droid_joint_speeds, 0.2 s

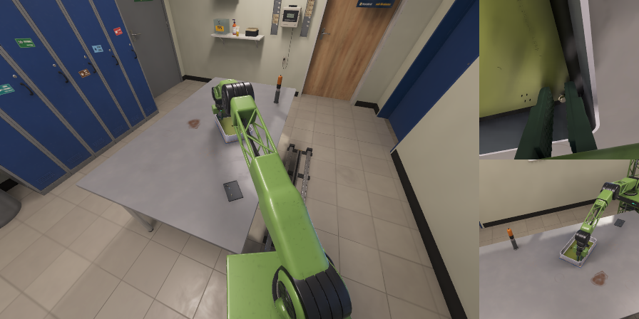R joints -13 68 48 0 52 -3, 1169 265 22, 20 5 -98, -27 96 0, 15. Torso joints 583. Base. Head -4 46. Camera 20 189 745, 69 -5 -72, -7 -100 0

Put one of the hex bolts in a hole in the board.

[0.00, -0.01, 0.00, 0.00, 0.00, 0.00, 0.85, 0.000, 0.000, 0.000, 0.00, 0.00, 0.00]
